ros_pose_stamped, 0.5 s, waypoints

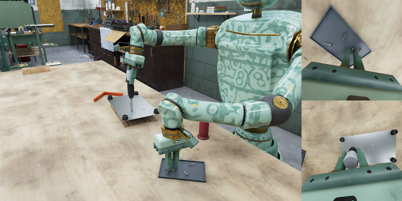R 578 -255 957, 27 0 -96, 0 -100 0, 31. L 616 152 775, 0 0 -100, 100 -9 0, 12. Base. Camera 958 655 1251, -44 -82 -37, -88 48 -2
right_pose: {position: {x: 0.5783, y: -0.2547, z: 0.9575}, orientation: {x: -0.991, y: 0.000, z: -0.136, w: 0.001}}
right_gripper: {position: 0.0312}
left_pose: {position: {x: 0.6161, y: 0.1520, z: 0.7750}, orientation: {x: -0.740, y: -0.673, z: 0.001, w: 0.001}}
left_gripper: {position: 0.0119}
base: {forward: 0.0000, left: 0.0000, turn_left: 0.000}

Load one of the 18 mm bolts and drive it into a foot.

right_pose: {position: {x: 0.5785, y: -0.2556, z: 0.9511}, orientation: {x: -0.991, y: 0.000, z: -0.134, w: 0.001}}
right_gripper: {position: 0.0005}
left_pose: {position: {x: 0.6166, y: 0.1520, z: 0.7734}, orientation: {x: -0.740, y: -0.673, z: 0.001, w: 0.002}}
base: {forward: 0.0000, left: 0.0001, turn_left: 0.000}
